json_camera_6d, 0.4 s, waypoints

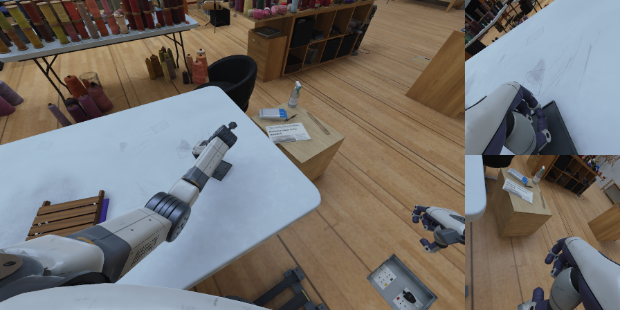R 516 216 545, 0 65 76, 21 -74 64, 26, tips 16 18 107, 16 76 107, 6 44 75, -10 40 66, -21 39 59. L -118 15 874, -2 64 77, 88 38 -29, 0, tips 18 -41 105, 19 -54 107, 7 -45 63, -10 -42 56, -22 -42 51. Base. Head 12 49. Camera 683, 0 -65 -76
{"right": {"position": [0.516, 0.216, 0.545], "rotation": [-0.977, -0.164, 0.137, 0.214, -0.741, 0.637], "gripper": 0.026, "thumb": [0.016, 0.018, 0.107], "index": [0.016, 0.076, 0.107], "middle": [0.006, 0.044, 0.075], "ring": [-0.010, 0.040, 0.066], "little": [-0.021, 0.039, 0.059]}, "left": {"position": [-0.118, 0.015, 0.874], "rotation": [0.478, -0.669, 0.570, 0.878, 0.380, -0.290], "gripper": 0.000, "thumb": [0.018, -0.041, 0.105], "index": [0.019, -0.054, 0.107], "middle": [0.007, -0.045, 0.063], "ring": [-0.010, -0.042, 0.056], "little": [-0.022, -0.042, 0.051]}, "base": [0.000, 0.000, 0.000], "head": [0.211, 0.862]}

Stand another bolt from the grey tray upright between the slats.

{"right": {"position": [0.516, 0.216, 0.545], "rotation": [-0.977, -0.164, 0.137, 0.214, -0.741, 0.637], "gripper": 0.026, "thumb": [0.017, 0.018, 0.107], "index": [0.016, 0.076, 0.107], "middle": [0.006, 0.044, 0.074], "ring": [-0.010, 0.041, 0.066], "little": [-0.021, 0.040, 0.060]}, "left": {"position": [-0.118, 0.013, 0.872], "rotation": [0.478, -0.668, 0.571, 0.878, 0.380, -0.290], "gripper": 0.000, "thumb": [0.018, -0.045, 0.103], "index": [0.020, -0.049, 0.104], "middle": [0.007, -0.045, 0.063], "ring": [-0.010, -0.043, 0.056], "little": [-0.021, -0.042, 0.051]}, "base": [0.000, 0.000, 0.000], "head": [0.209, 0.862]}
